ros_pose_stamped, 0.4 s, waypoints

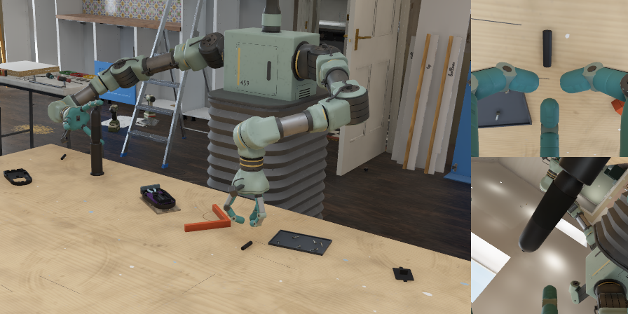R 396 -488 167, 26 97 0, -97 26 0, 142, tips 0 -82 146, 71 41 147, -71 41 147. L 552 296 63, 0 0 -100, 59 -81 0, 22, tips 0 19 133, 17 -9 133, -17 -9 133. Base. Camera 1780 1125 689, -78 -56 -29, -59 81 3
right_pose: {position: {x: 0.3957, y: -0.4876, z: 0.1665}, orientation: {x: -0.430, y: 0.561, z: 0.429, w: 0.562}}
right_gripper: {position: 0.1421}
right_thumb: {thumb_x: 0.0000, thumb_y: -0.0818, thumb_z: 0.1464}
right_index: {index_x: 0.0708, index_y: 0.0406, index_z: 0.1467}
right_middle: {middle_x: -0.0706, middle_y: 0.0412, middle_z: 0.1469}
left_pose: {position: {x: 0.5522, y: 0.2958, z: 0.0632}, orientation: {x: -0.950, y: -0.311, z: -0.001, w: 0.000}}
left_gripper: {position: 0.0225}
left_thumb: {thumb_x: 0.0000, thumb_y: 0.0193, thumb_z: 0.1327}
left_index: {index_x: 0.0169, index_y: -0.0095, index_z: 0.1330}
left_middle: {middle_x: -0.0166, middle_y: -0.0094, middle_z: 0.1328}
base: {forward: 0.0000, left: 0.0000, turn_left: 0.000}

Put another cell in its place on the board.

right_pose: {position: {x: 0.3958, y: -0.4878, z: 0.1665}, orientation: {x: -0.431, y: 0.561, z: 0.429, w: 0.562}}
right_thumb: {thumb_x: 0.0000, thumb_y: -0.0817, thumb_z: 0.1464}
right_index: {index_x: 0.0713, index_y: 0.0408, index_z: 0.1464}
right_middle: {middle_x: -0.0709, middle_y: 0.0415, middle_z: 0.1468}
left_pose: {position: {x: 0.5488, y: 0.2986, z: 0.0082}, orientation: {x: -0.952, y: -0.305, z: -0.001, w: 0.002}}
left_gripper: {position: 0.0224}
left_thumb: {thumb_x: 0.0000, thumb_y: 0.0178, thumb_z: 0.1327}
left_index: {index_x: 0.0162, index_y: -0.0094, index_z: 0.1329}
left_middle: {middle_x: -0.0156, middle_y: -0.0090, middle_z: 0.1327}
base: {forward: 0.0000, left: 0.0001, turn_left: 0.000}
